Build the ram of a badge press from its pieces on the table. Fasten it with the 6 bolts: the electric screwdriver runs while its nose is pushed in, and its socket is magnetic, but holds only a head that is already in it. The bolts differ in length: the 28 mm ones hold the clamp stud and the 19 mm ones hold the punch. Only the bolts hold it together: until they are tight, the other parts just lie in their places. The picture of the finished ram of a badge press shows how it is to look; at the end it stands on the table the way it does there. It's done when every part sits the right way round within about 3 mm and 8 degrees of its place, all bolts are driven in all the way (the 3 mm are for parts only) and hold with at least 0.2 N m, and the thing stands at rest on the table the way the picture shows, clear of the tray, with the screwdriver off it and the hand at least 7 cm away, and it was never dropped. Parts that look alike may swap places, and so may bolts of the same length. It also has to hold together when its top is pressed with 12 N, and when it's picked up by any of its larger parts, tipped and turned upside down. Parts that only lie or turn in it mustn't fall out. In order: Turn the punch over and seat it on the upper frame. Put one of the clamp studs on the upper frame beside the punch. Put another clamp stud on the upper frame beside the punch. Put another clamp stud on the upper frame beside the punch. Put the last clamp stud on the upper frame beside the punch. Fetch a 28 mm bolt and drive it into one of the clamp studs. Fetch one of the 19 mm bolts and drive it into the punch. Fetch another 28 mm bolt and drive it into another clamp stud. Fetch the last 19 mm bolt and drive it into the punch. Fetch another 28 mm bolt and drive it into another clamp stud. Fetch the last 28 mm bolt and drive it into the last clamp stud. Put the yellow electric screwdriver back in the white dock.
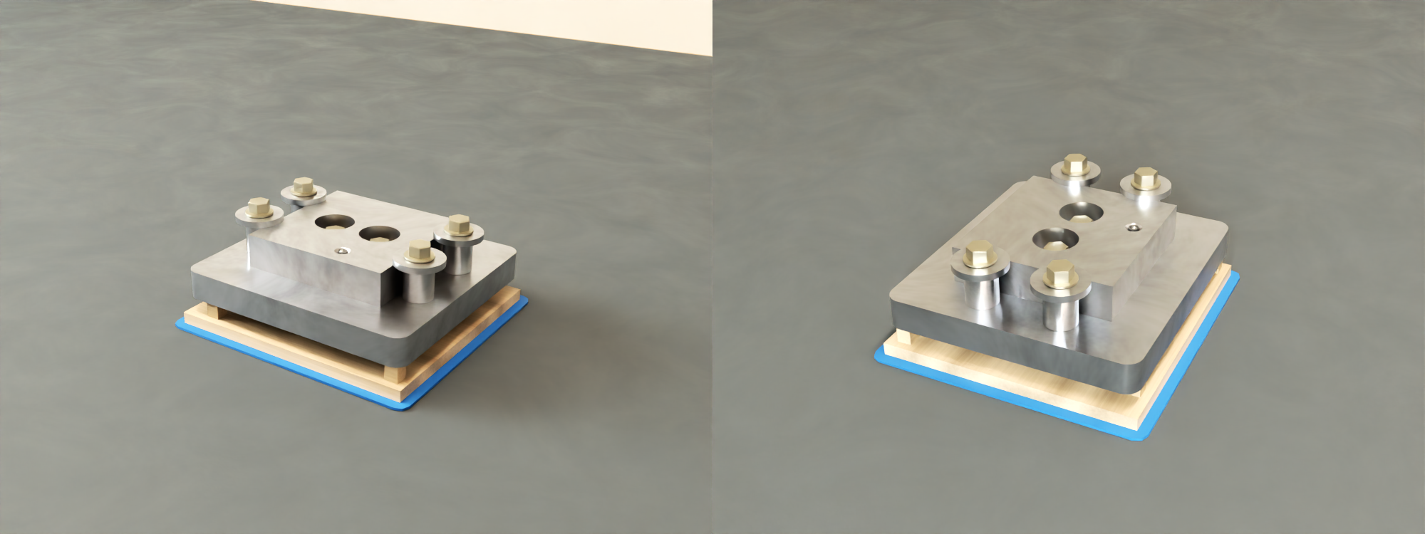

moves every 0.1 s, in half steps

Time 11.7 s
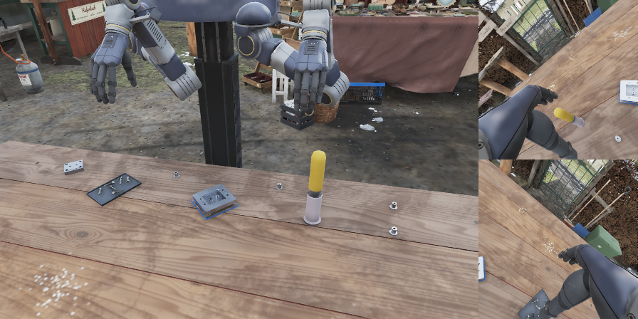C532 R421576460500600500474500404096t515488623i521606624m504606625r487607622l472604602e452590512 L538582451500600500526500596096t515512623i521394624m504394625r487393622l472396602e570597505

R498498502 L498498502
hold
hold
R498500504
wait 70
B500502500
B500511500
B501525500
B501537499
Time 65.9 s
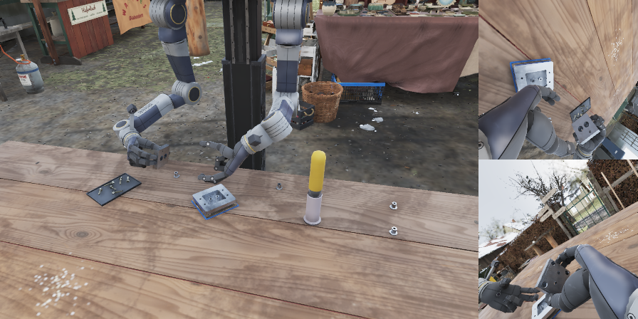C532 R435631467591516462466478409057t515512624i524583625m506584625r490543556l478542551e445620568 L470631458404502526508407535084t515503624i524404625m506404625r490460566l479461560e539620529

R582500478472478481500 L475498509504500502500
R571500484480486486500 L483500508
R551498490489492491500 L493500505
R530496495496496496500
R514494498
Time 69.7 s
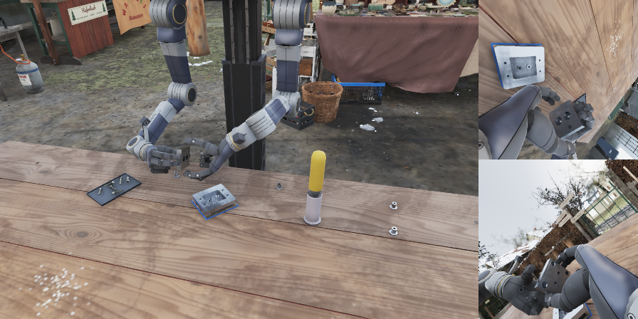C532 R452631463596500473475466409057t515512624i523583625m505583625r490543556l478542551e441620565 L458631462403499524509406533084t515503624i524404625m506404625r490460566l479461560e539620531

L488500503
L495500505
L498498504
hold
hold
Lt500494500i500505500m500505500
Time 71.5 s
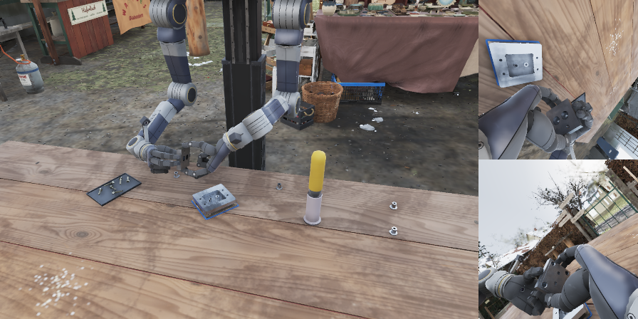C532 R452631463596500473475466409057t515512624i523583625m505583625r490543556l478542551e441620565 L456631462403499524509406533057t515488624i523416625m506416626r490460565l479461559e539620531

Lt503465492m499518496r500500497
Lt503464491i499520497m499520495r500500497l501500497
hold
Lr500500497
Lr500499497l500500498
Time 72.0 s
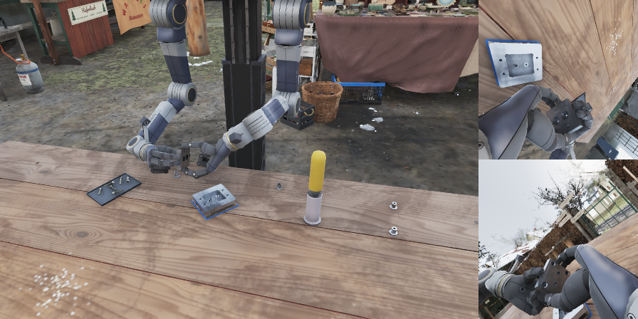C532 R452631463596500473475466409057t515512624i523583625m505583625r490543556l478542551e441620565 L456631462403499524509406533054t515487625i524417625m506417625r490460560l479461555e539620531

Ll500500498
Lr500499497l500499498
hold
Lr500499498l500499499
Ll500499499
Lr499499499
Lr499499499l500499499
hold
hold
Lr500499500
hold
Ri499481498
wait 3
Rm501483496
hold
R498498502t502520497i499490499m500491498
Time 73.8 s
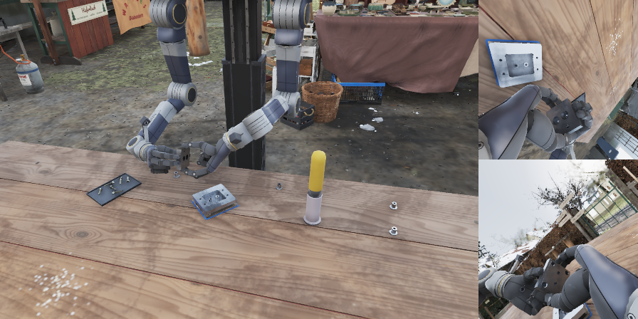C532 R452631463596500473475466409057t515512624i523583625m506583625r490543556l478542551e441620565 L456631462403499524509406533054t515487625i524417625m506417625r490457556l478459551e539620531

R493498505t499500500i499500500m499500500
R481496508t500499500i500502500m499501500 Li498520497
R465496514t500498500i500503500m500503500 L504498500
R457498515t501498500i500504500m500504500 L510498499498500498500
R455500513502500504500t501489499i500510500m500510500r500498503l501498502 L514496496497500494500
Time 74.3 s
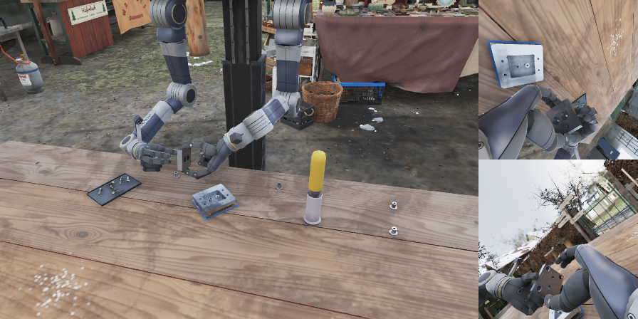C532 R444630465596500473475466409064t515508624i523587625m506587625r490543556l478542551e441620564 L457631462403501524508406534054t515486624i523417625m506417625r490457556l478459551e539620531

R461502509505502509500t500487500i501512500m500511500r500497504l500499503 L519496494492502487500
R472506503510502513500t500491500i501507500m501507500r500498506l501498506 L523496491487506477500
R488508499514502518500t500497500i500501500m501502500l500500504 L521496490482510466500
R497510494517504522500l500500502 L518496486479512456500
R503512494517506524500i500499500r500500502l500500502 L516498484476512452500
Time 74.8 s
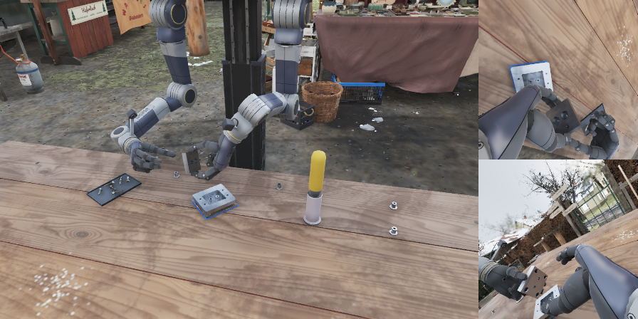C532 R439633465594519471477473406083t515498624i523595626m506596626r490541562l478540556e441620564 L463632459410533528483414547054t515486624i523417625m506417625r490457556l478459551e537620525

R503514494519506526500r500500502 L516498484474512451500
R503514492519504526500r500500502 L516500486474512451500
R503514492517504526500r500500502l500500501 L515502486474512451500
R503514494517506526500r500500502 L513506488474512451500
R501514494519506524500 L513510488476512450500
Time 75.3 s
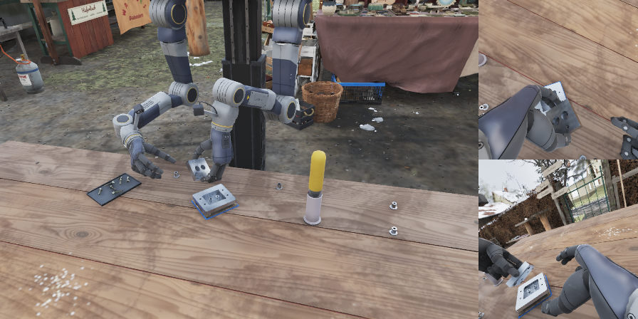C532 R439639462585546472477485404083t515498624i524595626m507596626r490540566l478540559e442620566 L468636454439576524455443569054t515487625i523417625m506417625r490457556l478459551e532618516

R501514494519506524500l501499501 L515512490476512450500
R503516492519506526500 L517512490474512451500
R505518493519504526500 L515514492474512451500
R503518494517504524500 L515518492476512450500m500519496
R503518494515504522500 L513520492479512456500
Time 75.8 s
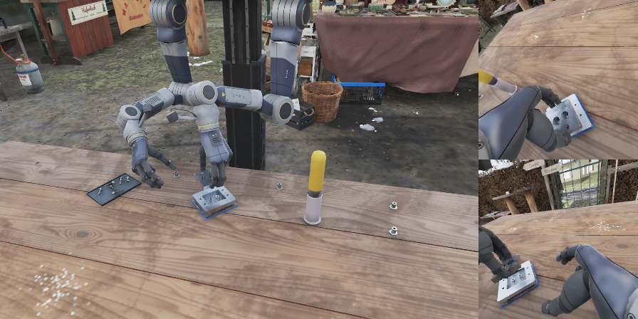C532 R439645460571568479475496403083t515498624i524595626m507596626r490540566l479539559e442620566 L473642451483598508446484583054t515487625i523417625m506417625r490457556l478459551e528616511

R503514494512504519500 L511522493482508464500t503464490
R502510496510504513500 L507524495485506476500
L504526500492504487500
L504524502497502494500
L502514502
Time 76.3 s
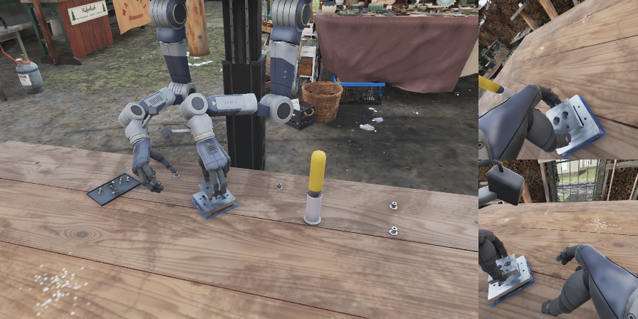C532 R439647459565574482473500404083t515498624i524595626m507596626r490540566l479539559e441620565 L475649449500600500449500586054t515487624i523417625m506417625r490457556l478459551e528616511

L500506500
hold
hold
hold
R500498502500500502500
hold
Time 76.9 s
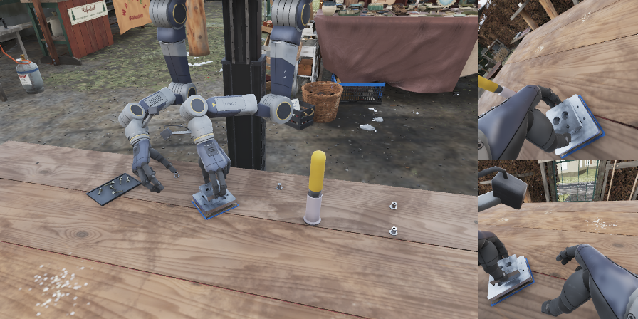C532 R439647459564574482473500404083t515498624i524595626m507596626r490540566l479539559e441620565 L475650449500600500449500586054t515487624i523417625m506417625r490457556l478459551e528616511

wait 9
R502500502
hold
hold
hold
Lt504464490
hold
hold
hold
Lt502464490
hold
hold
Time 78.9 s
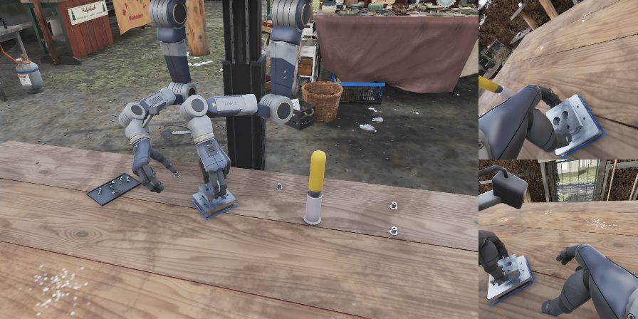C532 R439647459564574482473500404083t515498624i524595626m507596626r490540566l479539559e441620565 L475650449500600500449500586054t515487624i523417625m506417625r490457556l478459551e528616511

hold
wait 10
L502500504
L504504504500498502500
L505510505502498502500
L505514507502498502500
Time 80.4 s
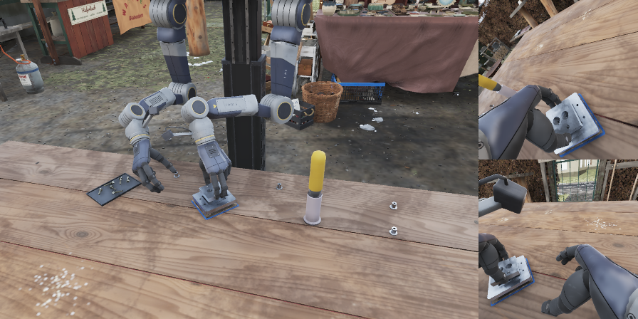C532 R439647459564574482473500404083t515498624i524595626m507596626r490540566l479539559e441620565 L476652450499600501448499585054t515487624i523417625m506417625r490457556l478459551e529616512

L503514508
L502510504500500502500
L502506502
L504502500
L504500496
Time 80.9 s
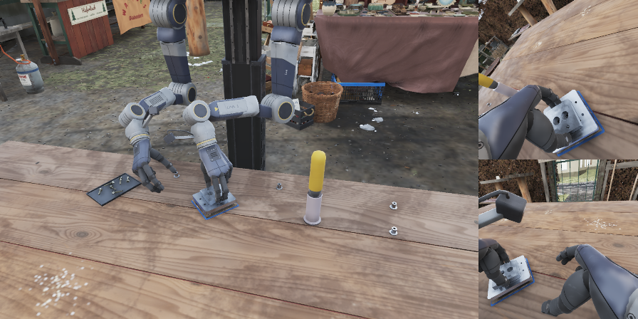C532 R439647459564574482473499404083t515498624i524595626m507596626r490540566l479539559e441620565 L476654450498600501448498585054t515487624i523417625m506417625r490457556l478459551e529617513

L505500493
L505500493i499519497
L505500495
L504500498498500498500
Lm500517496
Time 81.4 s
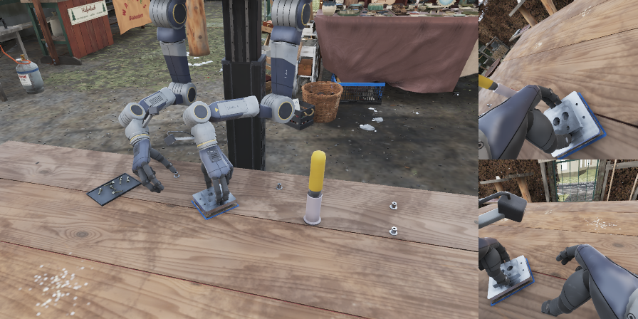C532 R439647459564574482473499404083t515498624i524595626m507596626r490540566l479539559e441620565 L477655449499600501448499585054t515488624i524419625m506419625r490457556l478459551e529616513

L500500498498500498500i499517498
L498498498498500498500
L496498498
L496500496498500500500
L496500498t503462490
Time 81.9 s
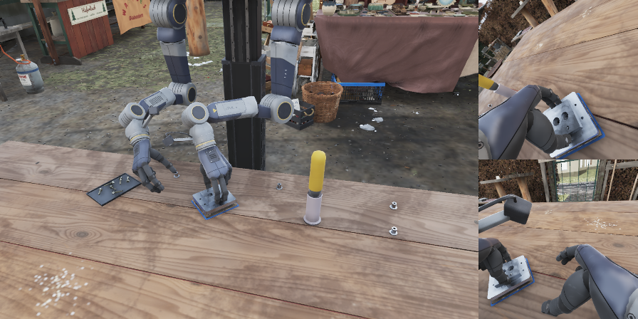C532 R439647459564574482473499404083t515498624i524595626m507596626r490540566l479539559e441620565 L476655449500600500447500585054t514488624i524419625m507419625r490457556l478459551e529616512

L496498498498498502500
L496498498496496504500m499517496
L496498500496494504500
L498500500496498504500
L498500500498504502500t506462491
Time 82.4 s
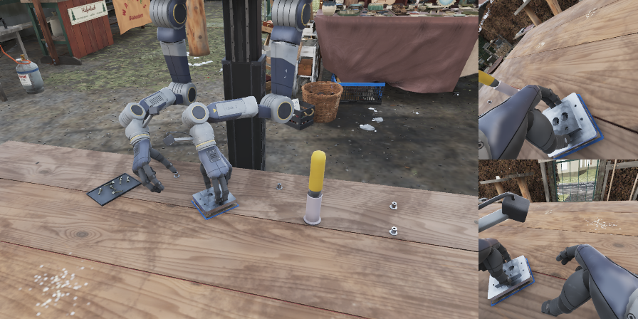C532 R439647459564574482473499404083t515498624i524595626m507596626r490540566l479539559e441620565 L476655449497600497445501583054t512488624i524419625m506418626r490457556l478459551e529616513

L498500500498508500500t507462491
L498500500498510500500
L498500500500510502500t506462490
L498500500
L498500502
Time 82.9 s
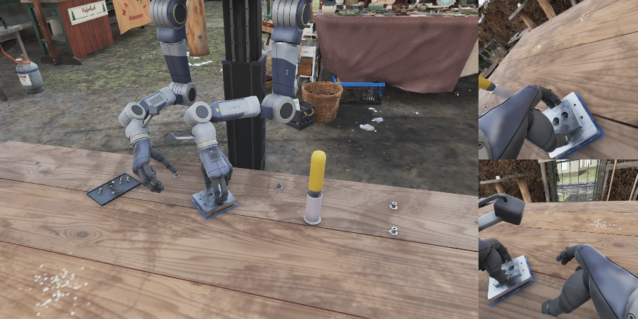C532 R439647459564574482473499404083t515498624i524595626m507596626r490540566l479539560e441620565 L476655449496600498450500586049t515485624i523420625m506421625r490457556l478459551e530617514

L500498504498496500500t503462489i499520496m500519495
L501498506500494500500
hold
L500498504500500500500
hold
hold
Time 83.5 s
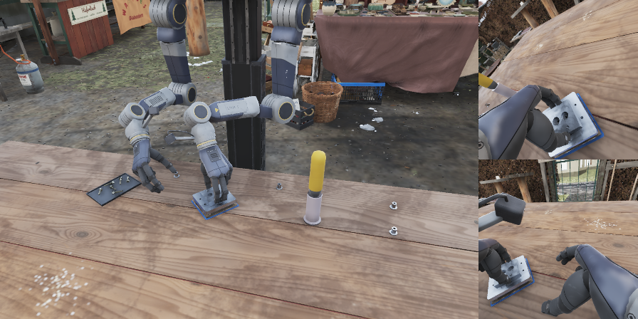C532 R439647459564574482473500404083t515498624i524595626m507596626r490540566l479539560e441620565 L476655449497600497448501585049t515484624i524421625m506420625r490457556l478459551e530617514

Lt504463489
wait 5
R500498502 Lt504465491i498519497m499518495
L498498504t504470493i498516497m499516496
Lt503477496i498512499m500512498
L500496504t501491499i500505499m500505499
L500490504t500501500i501500500m501500500
L498478504t500502500i500499500m500499500
L498464502t500503500i500498500m500498500
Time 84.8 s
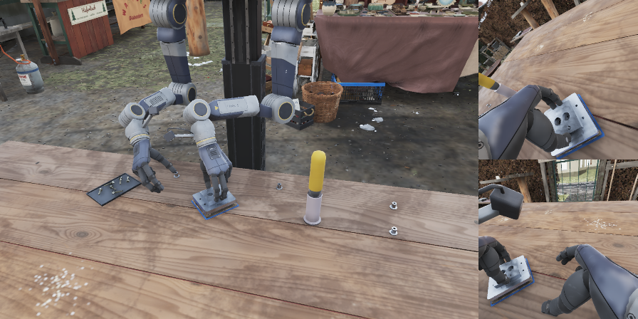C532 R439647459564574482473500404083t515498624i524595626m507596626r490540566l479539560e441620565 L475652449497600497448501585054t515487624i524418625m507418626r490457556l478459551e530617514

L498458502t500503500i500497500m500497500
L498458502t500511500i500490500m500490500r500502504l500501503
L498466500t500514500i500487500m500487500r500501505l500502505
L502478502t500511500i499492500m500492500r500501505l501503506
L502488502r500501505l500501505
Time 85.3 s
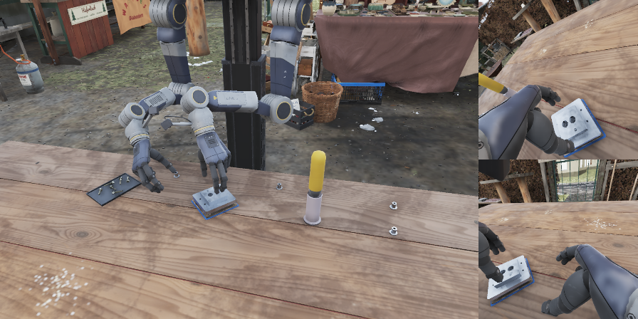C532 R439647459564574482473500404083t515498624i524595626m507596626r490540566l479539560e441620565 L475643449497600497448501585080t515501624i524406626m507406626r490458561l479461556e528616512

L502494502t500501500m500500499r500501505l500500504
Lr500501504
hold
hold
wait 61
L502502500
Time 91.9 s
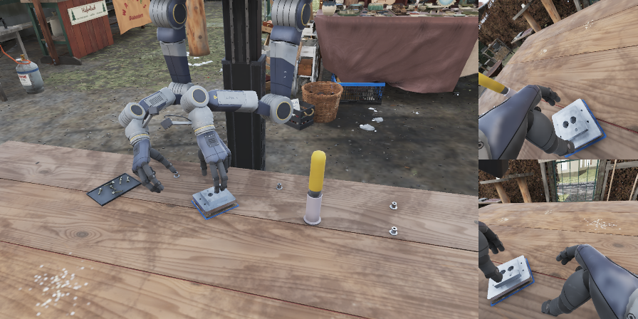C532 R439647459564574482473499404083t515498624i524595626m507596626r490540566l479539560e441620565 L475643449497600497448501585080t514501624i524406626m507406625r490459566l479461559e528616511

L502508500
L504516500502502498500
L504524500504504498500
L502530500504504498500
L500532500502502498500
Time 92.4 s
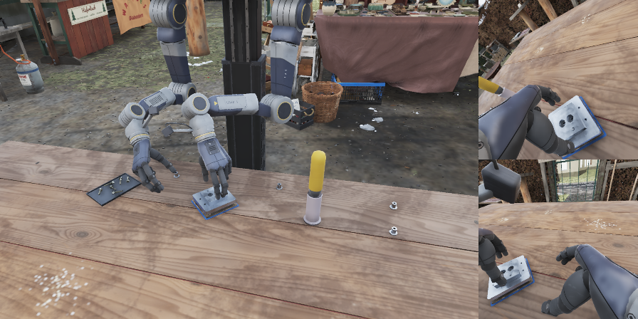C532 R439647459564574482473499404083t515498624i524595626m507596626r490540566l479539560e441620565 L476649449499600500450500586080t514501624i524406626m507406625r490459566l479461559e528616512

L500528500
L500524502
L502518504
L500512504
L500506502
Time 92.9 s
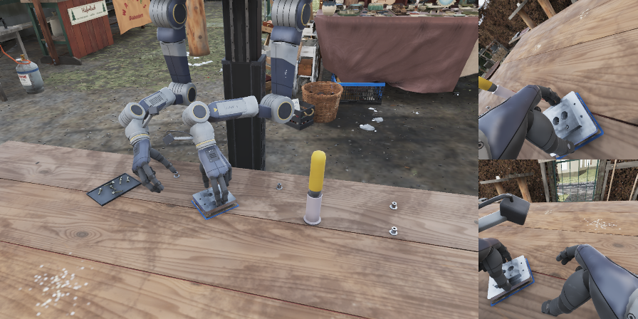C532 R439647459564574482473499404083t515498624i524595626m507596626r490540566l479539560e441620565 L475655449499600500450500586080t514501624i524406626m507406625r490459566l479461559e529617513

hold
hold
Lt501496500i500503500m500505500
Lt501495500i500504500
Li500504500m500505500
Lt500496500i500504500m500505500
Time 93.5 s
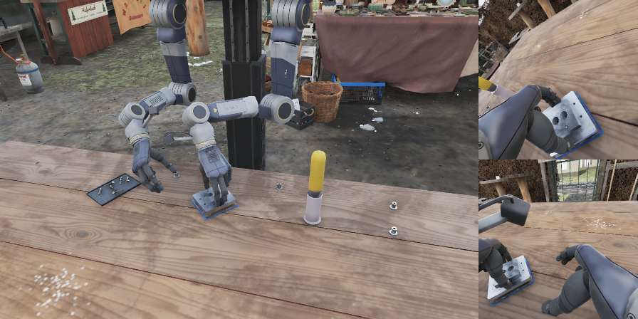C532 R439647459564574482473499404083t515498624i524595626m507596626r490540566l479539560e441620565 L475655449499600500450500586071t515496624i524410626m507411625r490459566l479461559e529617513

Lt500495500i500504500m500505500
Li500504500m500505500
Lt500496500i500504500m500505500
Lt500496500i500504500m500500501
Lt500496500i500504500m500499500
Lt500496500i500499500
Lt500496500i500499500
Lt500495500i500503500m500503500
Lt501482498i499511500m500510499r500500498l500500498
Lt502469494i499518498m499517497r500500497
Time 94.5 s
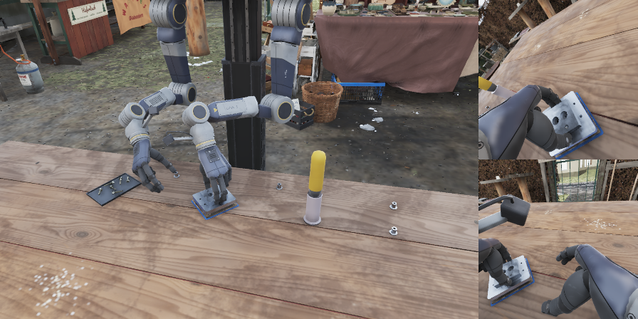C532 R439647459564574482473499404083t515498624i524595626m507596626r490540566l479539560e441620565 L475655449499600500450500586056t515487625i524415626m507416625r490459565l479461559e529617513

Lt503465491i499520497m499518496l501500497
Lt503464491i499520497m499518496r500500497
Lt503464490i499520497r500500497l501499498
Ll500500498
Lr500500497l500500498
Ll500500498
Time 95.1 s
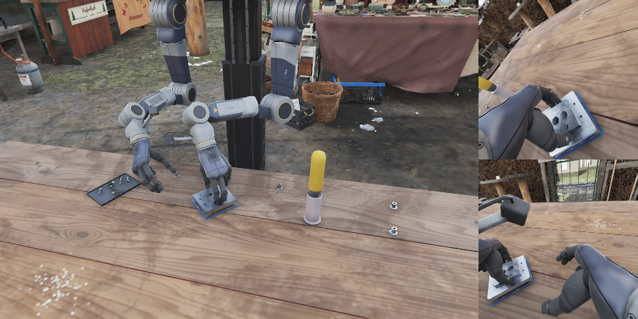C532 R439647459564574482473499404083t515498624i524595626m507596626r490540566l479539560e441620565 L475655449499600500450500586054t515486624i524417625m506417625r490459560l479460554e529617513

Lm500518496r500499497l500499498
Ll500499498
Li498520497r500499498l500499498
Lr500499498
L500498500l500499499
L502494500r500499499
L502490500
L502482498
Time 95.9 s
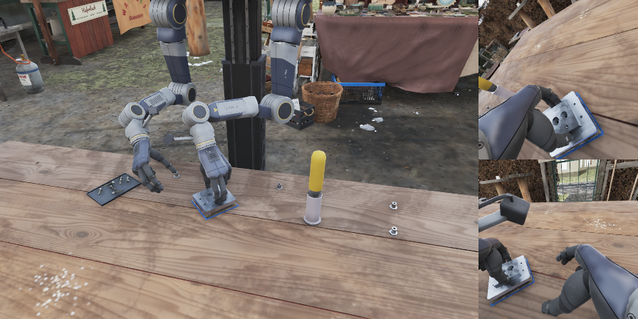C532 R439647459564574482473500404083t515498624i524595626m507596626r490540566l479539560e441620565 L475655449499600500450500586054t515486624i523417625m507417625r490458556l479458551e529617513

L502478500
L502480502
L502488502
hold
hold
hold
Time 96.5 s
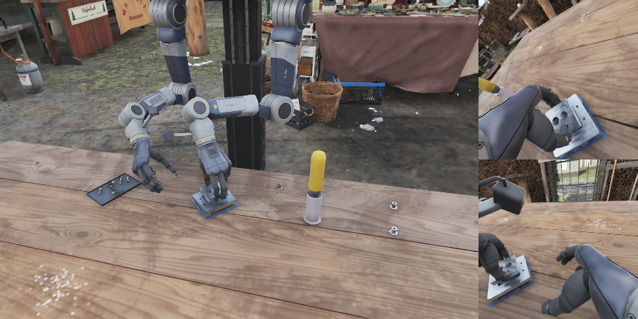C532 R439647459564574482473500404083t515498624i524595626m507596626r490540566l479539560e441620565 L476651449499600500450500586054t515486624i523417625m507417625r490457556l479458551e529616513

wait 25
Li499520497
hold
hold
hold
hold
hold
hold
L500498502498500498500
L498500500496500498500
L498502500494500501500
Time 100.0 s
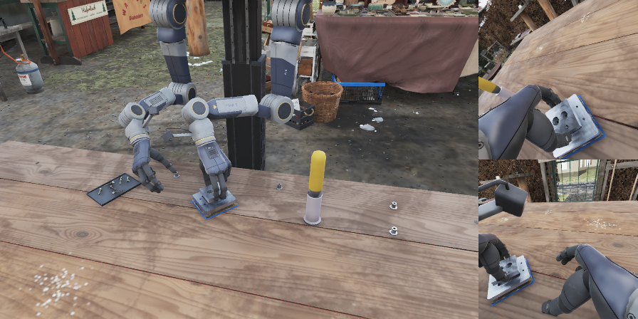C532 R439647459564574482473500404083t515498624i524595626m507596626r490540566l479539560e441620565 L476652448500600499449501586054t515486624i524417625m507417625r490457556l479458551e529616513

L498506502
L500508502498500500500
L500506500
L498502502t504464490
L497498506
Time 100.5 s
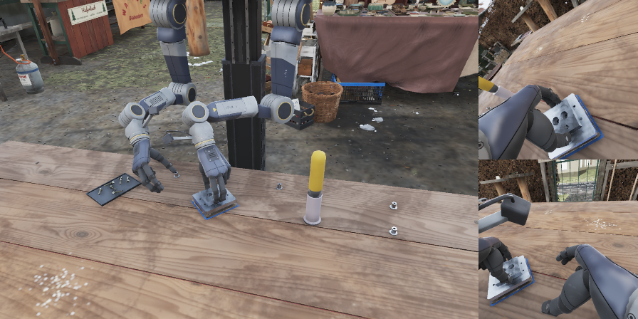C532 R439647459564574482473500404083t515498624i524595626m507596626r490540566l479539560e441620565 L475654448499600496449503586054t515486624i524417625m507417625r490457556l479458551e529617513

L497498508
L499498508
L499498508
L499500508502500502500t503465491i498521497m499519495
hold
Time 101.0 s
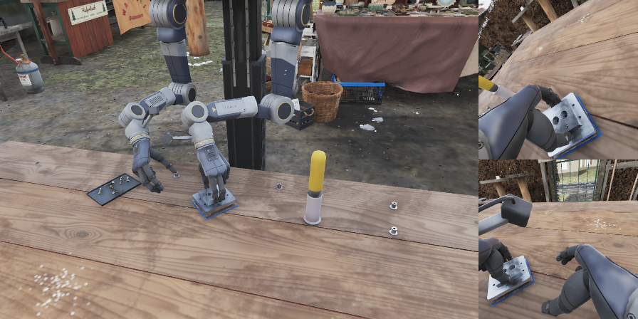C532 R439647459564574482473500404083t515498624i524595626m507596626r490540566l479539560e441620565 L474654449499600496449503586054t516485624i524416625m507416625r490457556l479458551e529617513

L501500506504500504500
L503500506
L505498507
L507498507
L505500507
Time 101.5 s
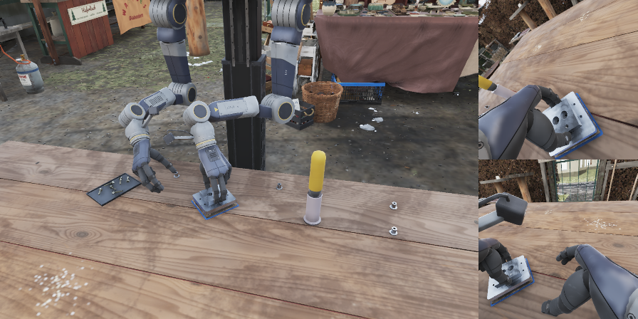C532 R439647459564574482473500404083t515498624i524595626m507596626r490540566l479539560e441620565 L475654449497600498449500586054t516486624i524416625m507416625r490457556l479458551e530617514

L503500508502498500500
L503500506504496498500
L503500506504494496500
L503500506504494496500
L503498506504500498500m498520495
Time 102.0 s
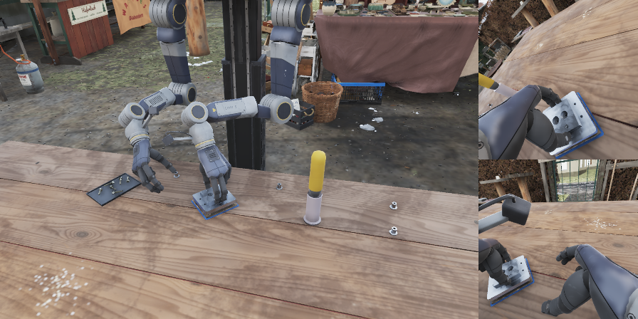C532 R439647459564574482473500404083t515498624i524595626m507596626r490540566l479539560e441620565 L475655449500600499447500585054t515485624i525416625m507416625r490457556l479458551e528616513

L505498505502506500500
L505498507500508500500
L503498506500506500500
hold
L502498502m499519495
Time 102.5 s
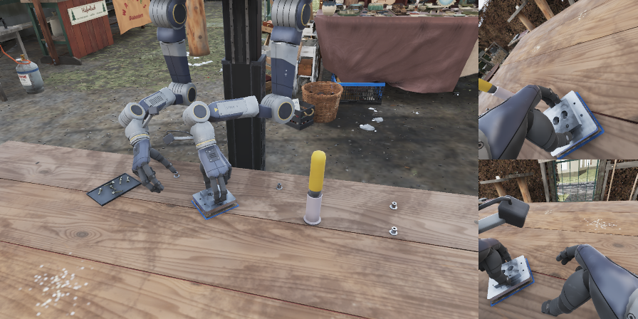C532 R439647459564574482473500404083t515498624i524595626m507596626r490540566l479539560e441620565 L476655449500600500451500587054t517486624i524416625m506417625r490457556l479458551e529617514

L502496500502496500500
L500496500502494500500t501465491
L500496500
hold
hold
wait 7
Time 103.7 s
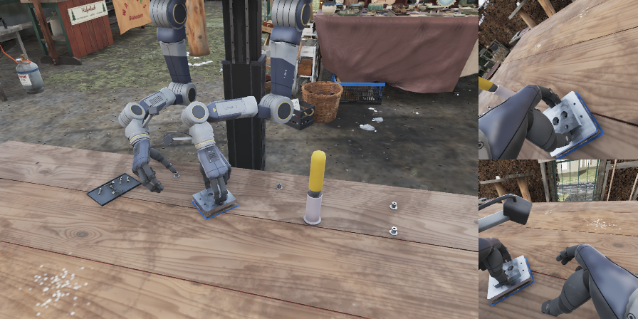C532 R439647459564574482473500404083t515498624i524595626m507596626r490540566l479539560e441620565 L475655449500600501449499586054t516486624i524416625m506417625r490457556l479458551e528616513

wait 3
L500498500t500481497i499510499m500510498
L500494500t500499500i500501500m500501500
L502482500t500501500i500498500m500498500
L502468502t501502500i500497500m500497500
L502460502t500502500i500496500m500496500
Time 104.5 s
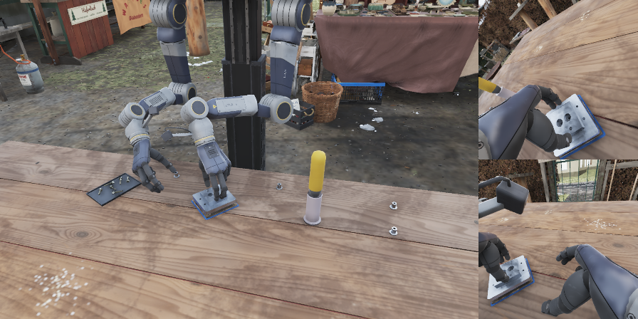C532 R439647459564574482473499404083t515498624i524595626m507596626r490540566l479539560e441620565 L475650449500600501449499586059t516488625i524414625m506415625r490457556l479458551e528616512

L502458502t500513500i500489500m500489500r500502504l500502504
L502464500t500513500i500490500m500490500r500503506
L500474502i500495500m500495500r500503507l500501505
L500486502t500503500r500501506l500501505
L500494502
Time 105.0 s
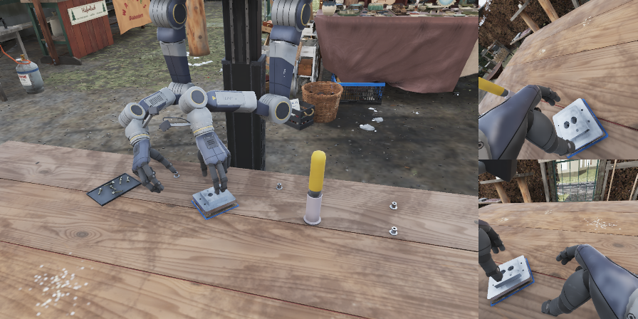C532 R439647459564574482473500404083t515498624i524595626m507596626r490540566l479539560e441620565 L475643449500600501449499586081t515501625i524405626m506406625r490461564l479461558e527615510

Lr500499503
Ll500500501
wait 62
L502502502
L502508500
L502520500498500500500
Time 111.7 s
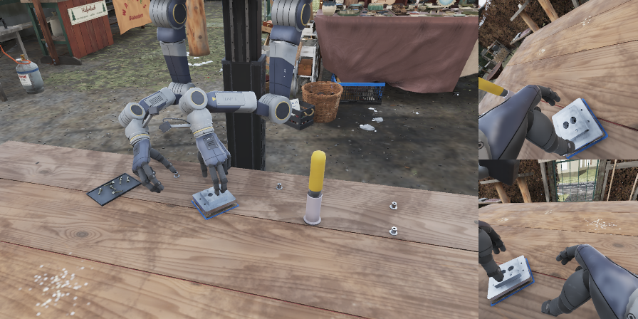C532 R439647459564574482473499404083t515498624i524595626m507596626r490540566l479539560e441620565 L475644448500600501449499586080t515501625i524405626m506406625r490460566l479461559e527615510

L502528500
L502532502
L504532504
L502526502
L500520502
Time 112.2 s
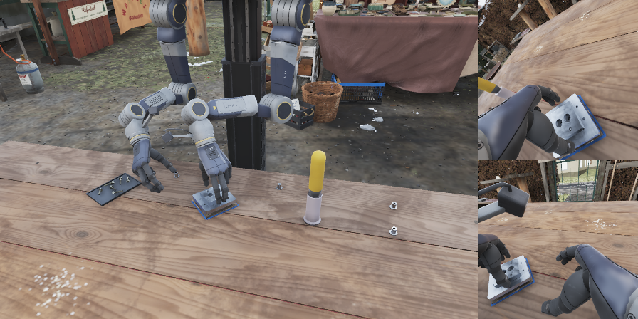C532 R439647459564574482473499404083t515498624i524595626m507596626r490540566l479539560e441620565 L476653448500600500449500586080t515501625i524405626m506406625r490460566l479461559e528616512

L500514502
L502510502
hold
hold
L500500502t500498500i500503500m500503500
L500500502500502500500t500496500i500504500m500505500
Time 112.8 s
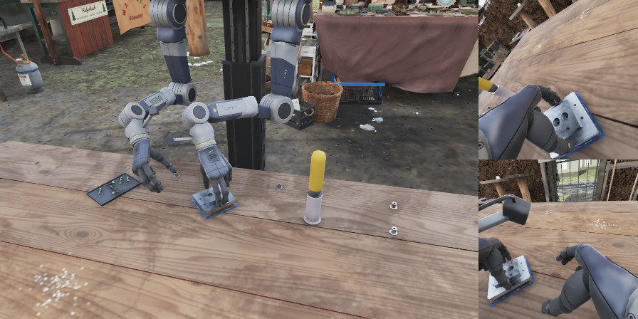C532 R439647459564574482473499404083t515498624i524595626m507596626r490540566l479539560e441620565 L476655448500600500449500586079t515501625i524406626m506406625r490460566l479461559e529616513

Li500504500m500505500
Lt499497500i500504500m500505500
Lt499497500i500504500m500505500
Lt500497500i500504500m500505500
Lt500497500i500505500m500505500
